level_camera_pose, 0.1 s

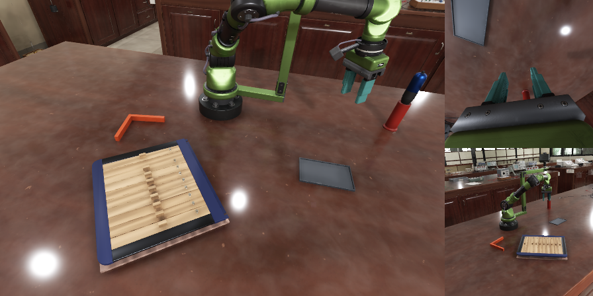R 389 329 626, 11 99 5, -33 -1 94, 48. Camera 508, 2 66 75, 100 -2 0
R597582406511599505467499594048

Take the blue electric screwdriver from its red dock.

R611581411525596510464499593051
